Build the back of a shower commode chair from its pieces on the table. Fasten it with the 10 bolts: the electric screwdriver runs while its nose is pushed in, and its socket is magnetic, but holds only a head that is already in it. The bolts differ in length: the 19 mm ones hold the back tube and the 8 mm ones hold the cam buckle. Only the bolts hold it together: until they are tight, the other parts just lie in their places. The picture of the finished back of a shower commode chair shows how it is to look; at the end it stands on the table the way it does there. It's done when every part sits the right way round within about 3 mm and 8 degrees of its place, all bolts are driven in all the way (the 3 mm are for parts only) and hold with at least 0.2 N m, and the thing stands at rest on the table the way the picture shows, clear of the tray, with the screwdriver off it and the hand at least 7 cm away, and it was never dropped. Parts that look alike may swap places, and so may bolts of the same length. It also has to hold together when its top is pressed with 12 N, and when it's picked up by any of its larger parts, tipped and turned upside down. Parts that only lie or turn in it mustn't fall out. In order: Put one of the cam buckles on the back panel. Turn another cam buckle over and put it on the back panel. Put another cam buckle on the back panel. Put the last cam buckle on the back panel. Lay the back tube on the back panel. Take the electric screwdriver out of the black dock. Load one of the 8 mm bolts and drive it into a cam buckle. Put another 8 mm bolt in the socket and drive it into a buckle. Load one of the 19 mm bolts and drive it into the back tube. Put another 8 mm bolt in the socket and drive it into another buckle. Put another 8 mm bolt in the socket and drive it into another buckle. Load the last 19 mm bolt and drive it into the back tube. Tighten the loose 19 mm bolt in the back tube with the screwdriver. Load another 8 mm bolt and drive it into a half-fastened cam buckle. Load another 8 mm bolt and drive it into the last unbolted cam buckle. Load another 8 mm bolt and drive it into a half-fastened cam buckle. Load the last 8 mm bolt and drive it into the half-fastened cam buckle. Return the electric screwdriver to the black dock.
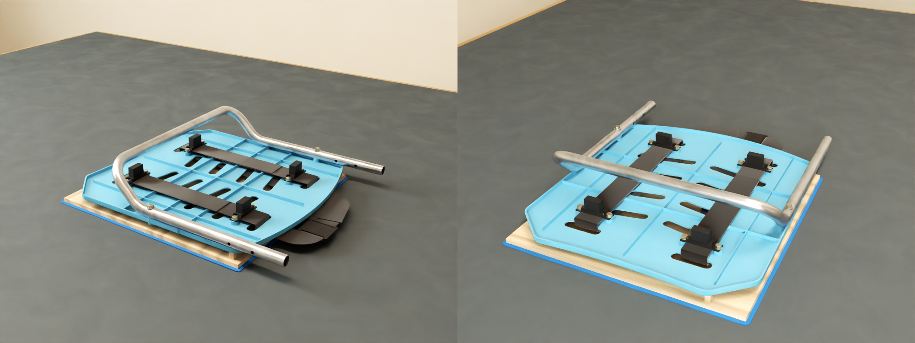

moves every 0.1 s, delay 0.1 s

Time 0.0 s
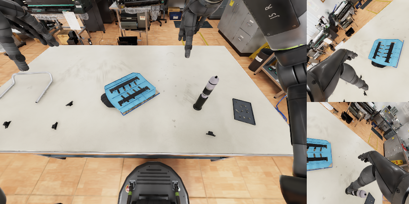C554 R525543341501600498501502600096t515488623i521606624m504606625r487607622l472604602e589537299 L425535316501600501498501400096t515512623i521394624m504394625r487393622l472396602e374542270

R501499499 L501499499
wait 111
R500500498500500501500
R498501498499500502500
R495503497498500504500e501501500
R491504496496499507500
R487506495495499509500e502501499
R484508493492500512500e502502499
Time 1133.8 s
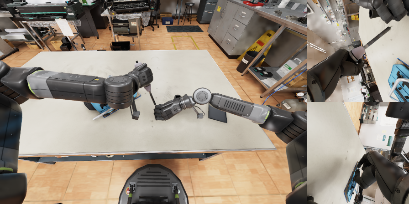C553 R504614324438559552436502423000t518536606i518558608m506543574r490540566l479539559e613575280 L483576345464549579410504457000t536437603i520464570m505466570r491469565l478471564e401544298

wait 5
Ll500489483
hold
hold
Lm500488490
hold
hold
hold
Lr498487489
hold
hold
hold
Lm500488489
L494497503500499500500
L485495510500498501500e491495494
R502497501499501500500 L472492519501495503500
R505493503498503500500e504495499 L461489526502494505500
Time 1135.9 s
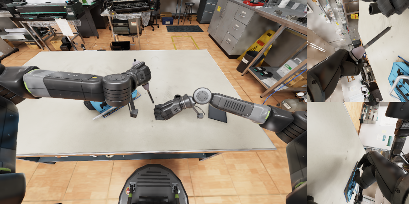C553 R504613323438559552436502423000t518536606i518558608m506543574r490540566l479539559e613574280 L479575348461548579411503455000t536437603i520464570m506466570r491469565l479471564e400543297

R511487508497507501500 L453486528503492506500
R517481511495510501500 L448487526503491507500
R523476515493513502500 L445490519503490508500e477497480
R527472518492515502500 L444493511504490509500
R530470521491517502500 L442497504505489509500
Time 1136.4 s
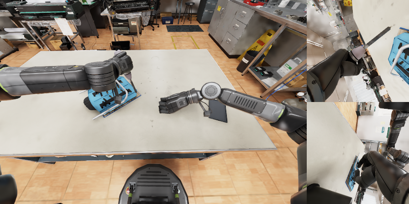C553 R513605330446563556424493435000t518536606i518558608m506543574r490540566l479539559e618569275 L453570360444537574419494442000t536437603i520464570m506466570r491469565l479471564e387541287

R532469522490519502500 L442502499505488509500e479504478
R534469522489520502500 L443507493504487510500l499489484
R534471520488521502500e513478486 L447510485504488510500
R536474519488522503500 L451515475504488510500
R537478518487524503500 L455517467504489509500
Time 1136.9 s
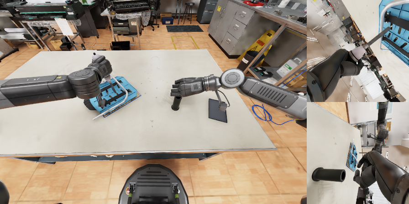C553 R530592340463572559408481466000t518536606i518558608m506543574r490540566l479539559e625559269 L426574355426521564433487427000t536437603i520464570m506466570r491469565l478471564e377545276

R537483516487524503500 L465520468503491507500m499488490
R536486515487524503500 L477523476502493505500
R532490512488522502500e508485487 L488523486r499487488
R526493509490518502500 L496519494500498501500e501506503
R518496504494513501500 L499512498
